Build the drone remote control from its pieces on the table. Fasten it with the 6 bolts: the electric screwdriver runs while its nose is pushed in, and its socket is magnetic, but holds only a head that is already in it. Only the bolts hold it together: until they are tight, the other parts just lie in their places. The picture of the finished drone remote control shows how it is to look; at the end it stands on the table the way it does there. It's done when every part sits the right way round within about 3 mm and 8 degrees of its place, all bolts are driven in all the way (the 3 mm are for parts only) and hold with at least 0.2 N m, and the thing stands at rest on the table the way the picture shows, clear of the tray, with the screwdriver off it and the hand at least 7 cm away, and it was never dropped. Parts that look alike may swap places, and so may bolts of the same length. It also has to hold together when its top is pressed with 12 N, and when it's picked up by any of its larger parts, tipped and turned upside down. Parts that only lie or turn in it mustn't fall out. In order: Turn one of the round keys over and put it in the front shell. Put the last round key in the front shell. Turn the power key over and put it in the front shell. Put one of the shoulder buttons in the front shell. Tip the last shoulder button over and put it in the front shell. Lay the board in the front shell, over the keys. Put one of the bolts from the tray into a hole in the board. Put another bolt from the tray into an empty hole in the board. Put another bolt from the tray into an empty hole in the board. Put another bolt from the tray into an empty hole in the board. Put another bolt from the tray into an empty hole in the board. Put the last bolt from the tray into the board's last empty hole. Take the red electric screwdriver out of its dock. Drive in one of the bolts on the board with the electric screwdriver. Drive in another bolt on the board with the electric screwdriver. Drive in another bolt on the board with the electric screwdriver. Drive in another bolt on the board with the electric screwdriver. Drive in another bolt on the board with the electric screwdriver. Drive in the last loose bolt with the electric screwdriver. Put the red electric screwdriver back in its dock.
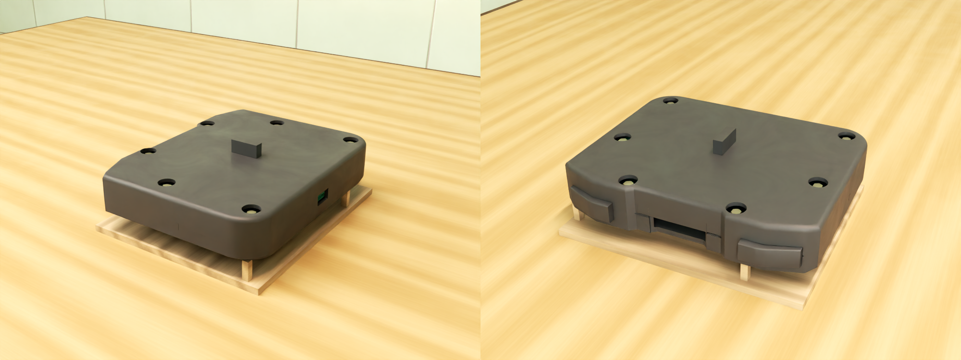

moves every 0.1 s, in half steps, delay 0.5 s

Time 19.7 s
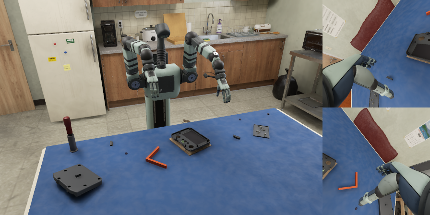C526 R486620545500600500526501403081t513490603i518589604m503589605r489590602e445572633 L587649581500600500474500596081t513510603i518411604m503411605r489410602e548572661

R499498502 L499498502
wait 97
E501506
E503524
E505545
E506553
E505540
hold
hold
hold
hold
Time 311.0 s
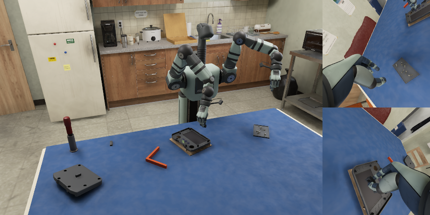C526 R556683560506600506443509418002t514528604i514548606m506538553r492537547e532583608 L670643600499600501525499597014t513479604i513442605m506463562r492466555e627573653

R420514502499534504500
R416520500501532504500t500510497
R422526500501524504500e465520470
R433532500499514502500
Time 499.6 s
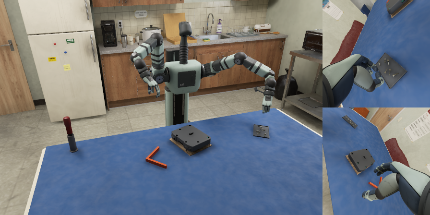C526 R483643591500600500571500429060t513503605i520575605m505575605r492534556e489573662 L664687598500600500543500590000t515468588i516452589m506464559r492466552e635610660

L496516502
Lm499499501
R498500502
L498498502
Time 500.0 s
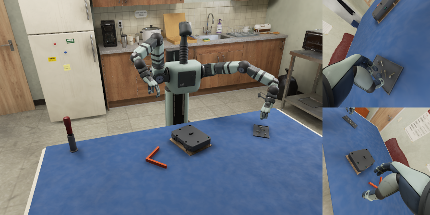C526 R483643591500600500571500429060t513503605i520575605m505575605r492534556e489573662 L663698595500600500563500578002t515471590i515449592m506464561r492466555e643626659

hold
hold
hold
hold
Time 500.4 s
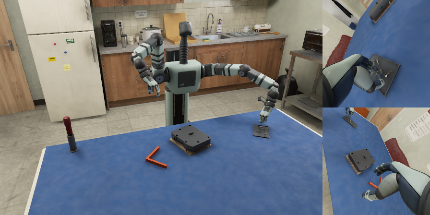C526 R483643592500600500571500429060t513503605i520575605m505575605r492534556e489573662 L662702594500600500565500576003t515472590i515449592m506464562r492466556e644631658

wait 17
L498502502
L498506502
L498508502
L498508502
L498508504
L498510504
L498510502
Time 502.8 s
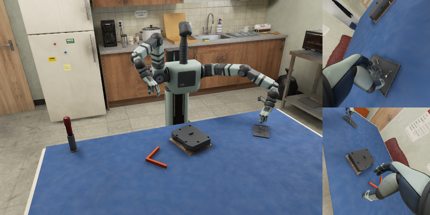C526 R483643592500600500571500429060t513503605i520575605m505575605r492534556e489573662 L662703594500600500565500576004t515472590i515449592m505463562r492466556e644631658

L498510502
L498510504
L498510504
L498510504
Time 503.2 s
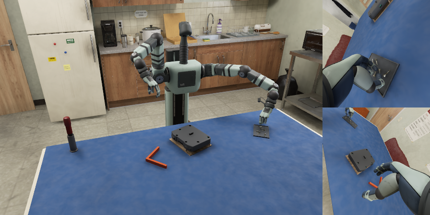C526 R483643591500600500571500429060t513503605i520575605m505575605r492534556e489573662 L662705594500600500565500576004t515472590i515449592m505463562r492466556e644633658

L498508502
L498508502
L498510504
L498510504
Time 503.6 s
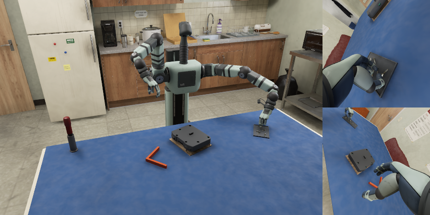C526 R483643591500600500571500429060t513503605i520575605m505575605r492534556e489573662 L662708594500600500565500576004t515472590i515449592m505463562r492466556e644634658

L498508502
L498508502
L498508502
L498498502
